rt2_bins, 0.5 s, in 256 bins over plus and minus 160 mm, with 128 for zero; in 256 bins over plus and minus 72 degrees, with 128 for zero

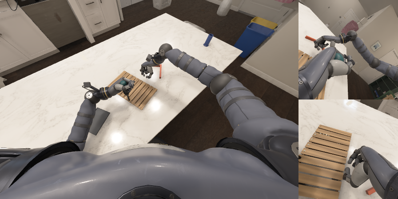R 564 12 66, -37 14 -92, 70 69 -18, 4, tips 18 33 107, 18 61 108, 7 44 74, -10 41 66, -21 39 60. L 395 59 186, -34 -94 2, -94 34 -9, 0, tips 36 -66 101, 20 -37 70, 6 -36 69, -9 -31 65, -21 -29 63. Base. Camera 113 -2 598, 47 -1 -88, -2 -100 0

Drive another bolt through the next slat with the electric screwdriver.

0 128 128 128 128 128 128 245 128 128 128 128 128 128 128 128 128 128 128 128 128 128 128 164 144 136 117 153 127 255 128 128 129 128 128 128 128 128 128 128 128 128 128 128 128 128 128 128
